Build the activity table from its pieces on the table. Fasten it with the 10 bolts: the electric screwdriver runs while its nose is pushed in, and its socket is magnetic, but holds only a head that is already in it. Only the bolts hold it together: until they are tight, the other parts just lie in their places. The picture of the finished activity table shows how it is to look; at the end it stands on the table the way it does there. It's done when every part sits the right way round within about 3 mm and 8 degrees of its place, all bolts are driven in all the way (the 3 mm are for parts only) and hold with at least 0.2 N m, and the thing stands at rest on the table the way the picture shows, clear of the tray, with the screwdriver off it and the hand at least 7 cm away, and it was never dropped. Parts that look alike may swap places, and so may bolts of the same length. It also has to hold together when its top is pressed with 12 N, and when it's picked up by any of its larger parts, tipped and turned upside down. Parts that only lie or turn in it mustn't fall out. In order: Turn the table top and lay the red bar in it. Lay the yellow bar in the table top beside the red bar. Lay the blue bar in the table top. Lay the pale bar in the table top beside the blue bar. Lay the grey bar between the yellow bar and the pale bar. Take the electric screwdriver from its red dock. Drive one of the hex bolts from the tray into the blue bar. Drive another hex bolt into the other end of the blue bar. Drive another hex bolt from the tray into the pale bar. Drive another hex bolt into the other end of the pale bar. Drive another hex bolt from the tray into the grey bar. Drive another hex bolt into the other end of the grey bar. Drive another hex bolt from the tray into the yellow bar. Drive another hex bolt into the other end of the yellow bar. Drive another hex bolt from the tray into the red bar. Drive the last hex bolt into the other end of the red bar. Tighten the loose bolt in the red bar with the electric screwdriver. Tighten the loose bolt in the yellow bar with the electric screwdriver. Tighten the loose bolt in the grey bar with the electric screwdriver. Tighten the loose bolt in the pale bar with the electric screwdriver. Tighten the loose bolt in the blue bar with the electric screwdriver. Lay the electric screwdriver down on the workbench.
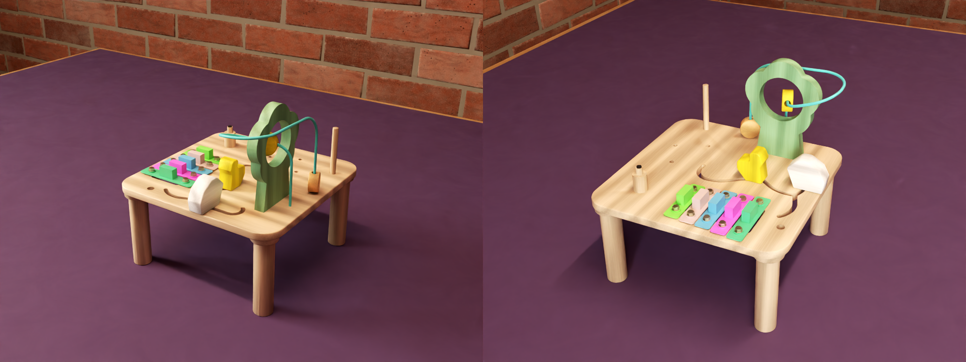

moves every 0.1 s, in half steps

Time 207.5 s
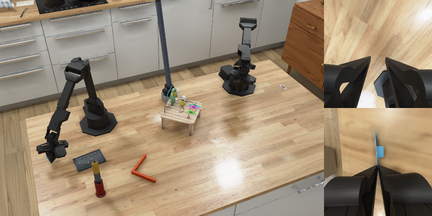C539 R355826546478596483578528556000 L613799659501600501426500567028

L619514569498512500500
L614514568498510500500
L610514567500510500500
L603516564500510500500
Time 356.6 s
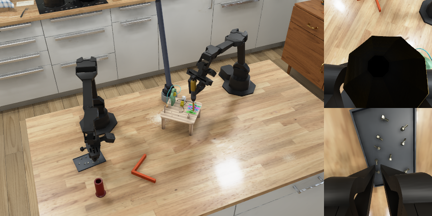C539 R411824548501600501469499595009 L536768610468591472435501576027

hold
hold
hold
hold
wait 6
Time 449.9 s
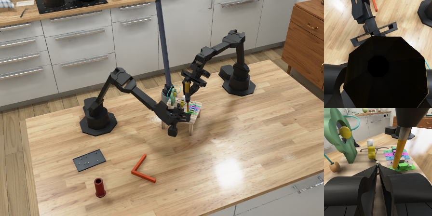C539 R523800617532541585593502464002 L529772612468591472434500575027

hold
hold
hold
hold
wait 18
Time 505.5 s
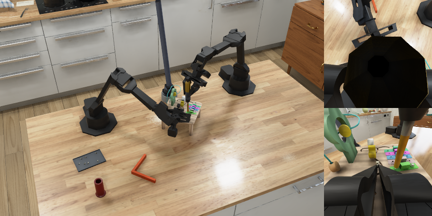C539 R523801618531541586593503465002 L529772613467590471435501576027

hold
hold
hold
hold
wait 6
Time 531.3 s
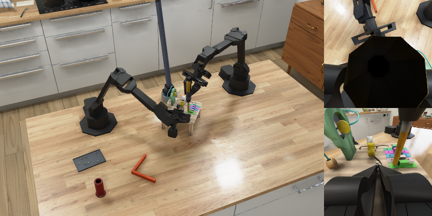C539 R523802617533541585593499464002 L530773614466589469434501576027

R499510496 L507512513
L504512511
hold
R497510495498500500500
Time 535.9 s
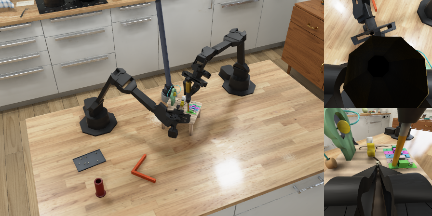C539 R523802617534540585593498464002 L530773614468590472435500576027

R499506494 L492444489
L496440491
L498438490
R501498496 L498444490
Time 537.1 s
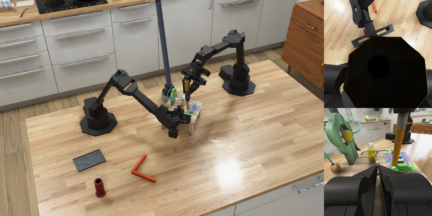C539 R524799617532531590594503465002 L529769612468591472435500576027

R507480492
hold
hold
R507484492
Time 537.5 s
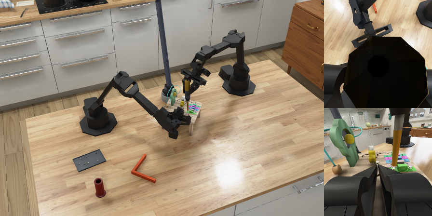C539 R523799617532525592594505466002 L529769612468591472435500576027

hold
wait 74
L499468496
L496456499493498508500
L492440502491494506500
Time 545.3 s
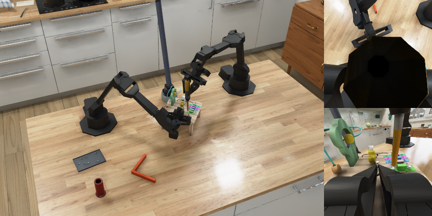C539 R524799617532525592594505466002 L529769612468591472435500576027

L484426501489492508500
L477422505489492506500
L468434505489492506500
L464448504491492506500
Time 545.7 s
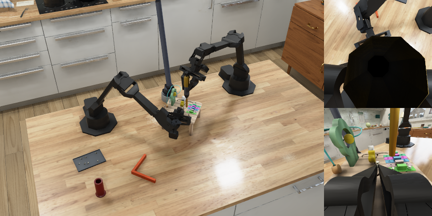C539 R524799617532525592594505466002 L527763612469590469431502572027

L464460502489492506500
L463466500489492506500
L467466501489492506500
L472464502489492506500
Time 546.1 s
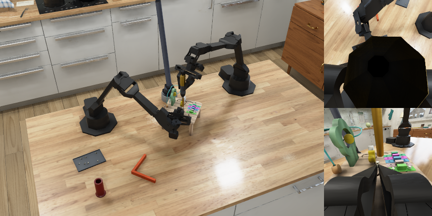C539 R524799617532525592594505466002 L522762612471589465428503569027

L484464503
L493464508
L499464506
hold
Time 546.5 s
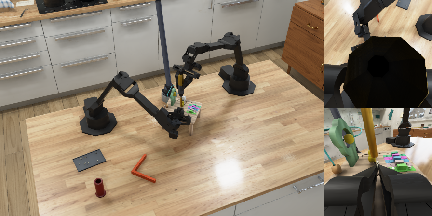C539 R524799617532525592594505466002 L520762613472589463426504567027

L501464506
L501462506
hold
hold
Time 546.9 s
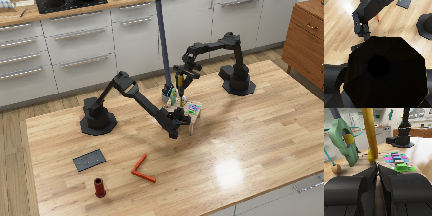C539 R524799617532525592594505466002 L520763613472589464426504567027

hold
hold
hold
L501458506
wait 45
L502456508
L504456509
L507458513
L507460515
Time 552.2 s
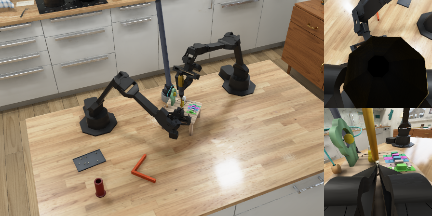C539 R524799617532525592594505466002 L521764613473589464426504567027

L507458515
L505456513
L502458512
L502456510
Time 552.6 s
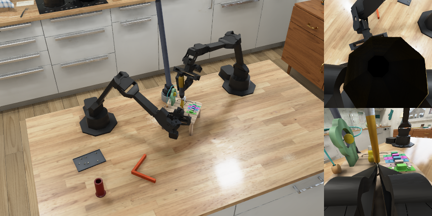C539 R524799617532525592594505466002 L521766614473589464426504567027

L504456509
L504458509
L504462511
L504466511
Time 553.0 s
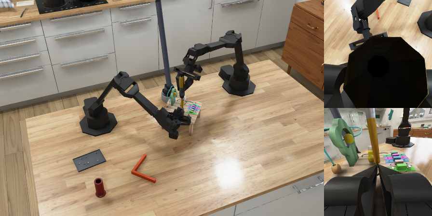C539 R524799617532525591594505466002 L522766614472589463426504567027

hold
hold
L502464510495496505500
L504464507495490505500
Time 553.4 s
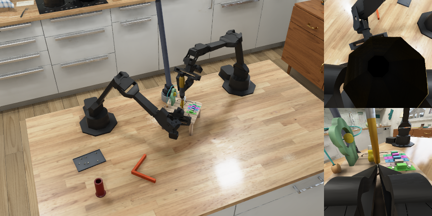C539 R524799617532525591594505466002 L522766615471588463426504567027

L504464507495484505500
L506466507493480506500
L503468505493484506500
L498472502
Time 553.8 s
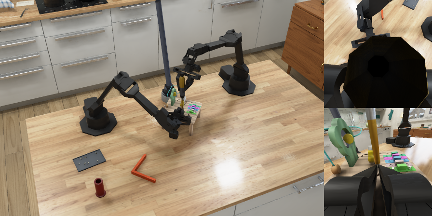C539 R524799617532524592594505466001 L522766615475588460419504559027

L496472501495496505500
hold
hold
hold
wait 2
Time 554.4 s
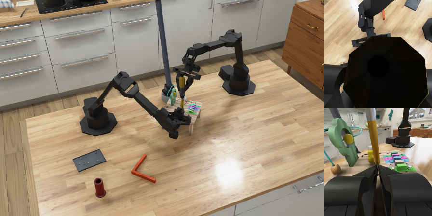C539 R524799617532524592594505466001 L522767615476588459418504558027

hold
hold
hold
hold
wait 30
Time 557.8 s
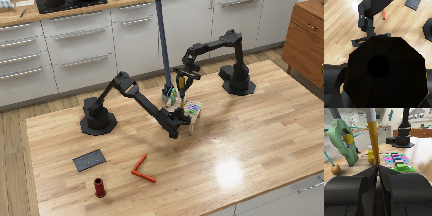C539 R524799617532524592594505466001 L522767615476588459418504558027

R505482493499500494514
R505482493499500494509
hold
hold
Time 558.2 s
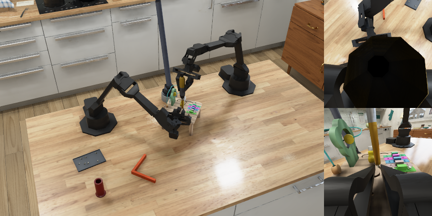C539 R524799617532524592594505466010 L522767615476588459418504558027

R504480491
R504472489496502493500 L495464497
R503464485 L495458497
R498462480497502495500 L493454495
R488462474496504499500 L495454497
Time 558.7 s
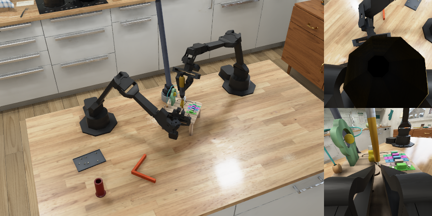C539 R523799616532524592594506466010 L522765615476588460418504557027

R475460467493508504500 L499458494495504505500
R459462462490512510500 L503462493495508505500
R438468458486520521500 L507462492495512507500
R421474455482526532500 L514458491495512507500
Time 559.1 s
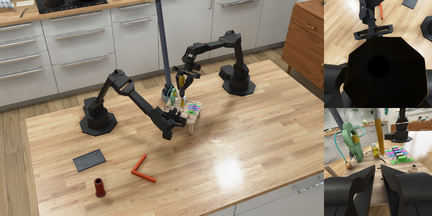C539 R517797611535532588590513460010 L522765615475589461421504561027

R402480451478534541500 L523452493497510507500
R389486448477540548500 L532446497497510507500
R380492444476544550500 L537446500495510507500
R373498443476546550500 L541446502494510509500
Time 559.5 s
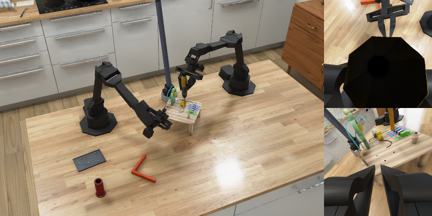C539 R500798603540551576573532440010 L526765614474590465425503566027

R373502443476548550500 L547450500494510509500
R373504443476550550500 L547456498494510509500
R375508442478550550500 L549460498493510508500
R373510443477552548500 L547464498493510508500
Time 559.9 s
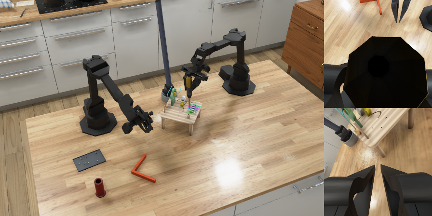C539 R480800594540571558543542420010 L532765613471590468429503571027

R373514443479552545500 L543466499495512507500
R371516441478552543500 L537466500496512509500
R371518441478554543500 L529466500496510509500
R371520441478554541500 L520466500494510509500
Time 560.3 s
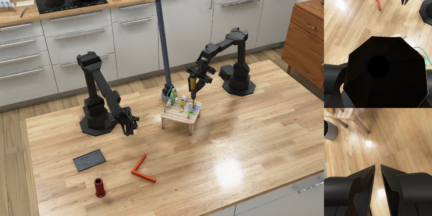C539 R460804585534585540507540408010 L537767613469591472434501575027

R371522441478554541500 L513464501
R369526442478554539500 L509462502
R369530440477554538500 L507460505
R369534440477552538500 L507460505
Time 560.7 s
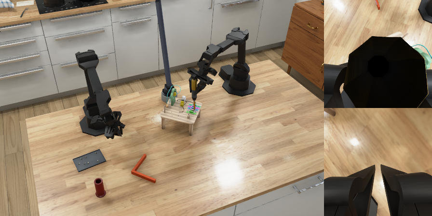C539 R440809576523595522472528408010 L538769613468591473436500577027

R371538441479552535500
R376538446478550533500 L507458503
R383536451480546531500
R397534458481540526500
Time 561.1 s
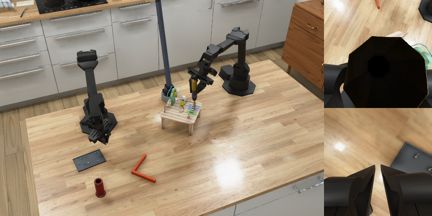C539 R421816568509599507444511418010 L538770613468591473436500577027

R415532467484532522500
R433530475489524515500
R455528483492514510500
R473526489495508505500
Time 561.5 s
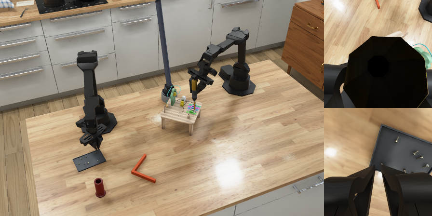C539 R411820564501600500434501425010 L538770613468591473436500577027

R485524495
R491520498
R494514499 L504454501
R496508499500500500500
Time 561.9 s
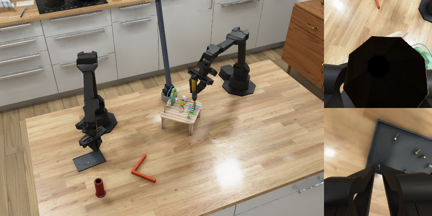C539 R410824564501600500433500425010 L538770613468591473436500577027

hold
hold
hold
hold
hold
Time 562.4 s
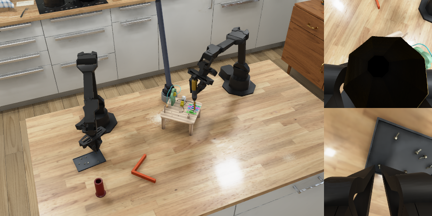C539 R410824564501600500434501425010 L538770613468591473436500577027

hold
hold
hold
hold
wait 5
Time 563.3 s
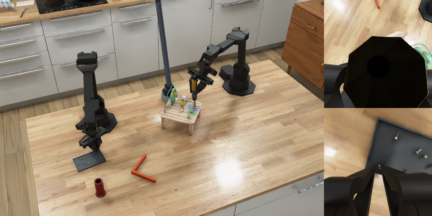C539 R410824564501600500434501425010 L538770613468591473436500577027

hold
hold
hold
hold
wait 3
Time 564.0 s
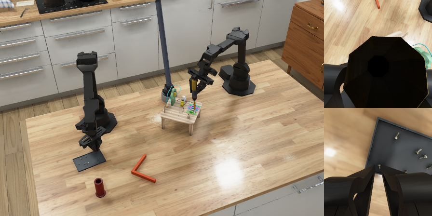C539 R410824564501600500434501425010 L538770613468591473436500577027

hold
hold
hold
hold
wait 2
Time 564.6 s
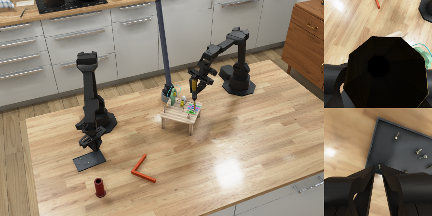C539 R410824564501600500434501425010 L538770613468591473436500577027

hold
hold
hold
hold
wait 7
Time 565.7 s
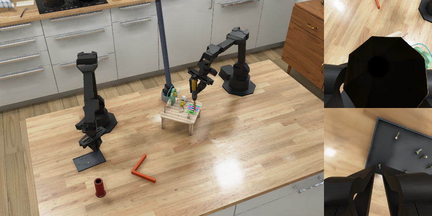C539 R410824564500600501434501425010 L538769613468591473436500577027

hold
hold
hold
hold
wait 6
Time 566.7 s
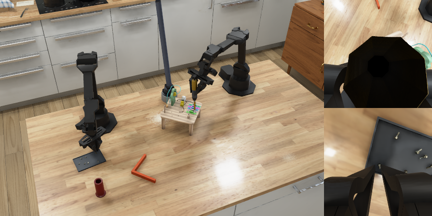C539 R410824564500600501434501425010 L538769613468591473436500577027

hold
hold
hold
hold
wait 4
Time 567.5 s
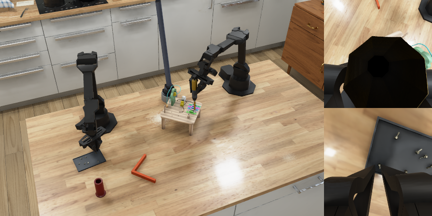C539 R410824564500600501434501425010 L538769613468591473436500577027

hold
hold
hold
hold
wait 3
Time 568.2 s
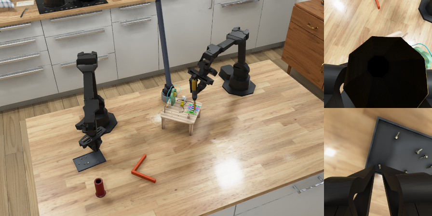C539 R410824564500600501434501425010 L538769613468591473436500577027

hold
hold
hold
hold
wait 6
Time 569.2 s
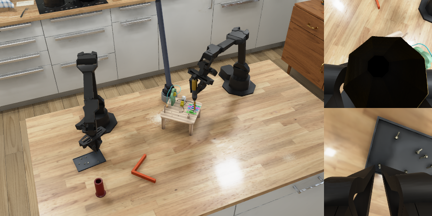C539 R410824564500600501434501425010 L538769613468591473436500577027

hold
hold
hold
hold
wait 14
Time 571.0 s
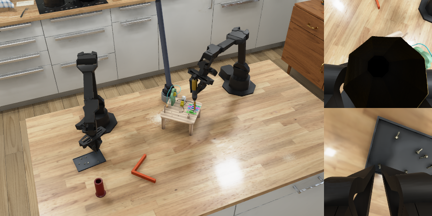C539 R410824564500600501433501425010 L538769613468591473436500577027

hold
hold
hold
hold
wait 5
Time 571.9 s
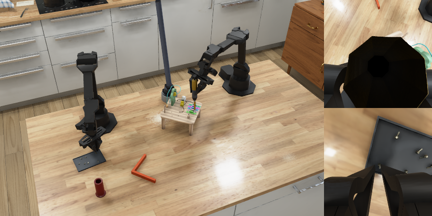C539 R410824564500600501433501425010 L538769613468591473436500577027

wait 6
R497498495 L504458501
R496502493 L509462504
R496506491 L511464506
R496510489 L513464505
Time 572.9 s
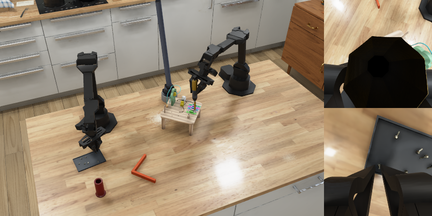C539 R409825564500600501434501425010 L539770614468591473436500577027

R498508488 L511462504
hold
R498500490 L506460501
R498498492
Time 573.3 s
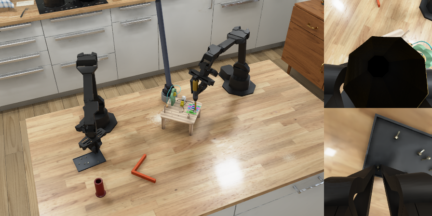C539 R409826564500600501433501425010 L539771614468591473436500577027

hold
R498496492496500501490
R498496492
L506458499
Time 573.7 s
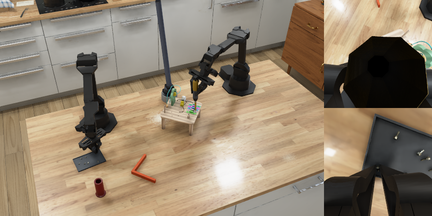C539 R409827563500600501434501425006 L539771614468591473436500577027

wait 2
R501496494 L506460499
R504494491 L504462499
R507492484 L504464499
R510494478
R511494475 L504464499
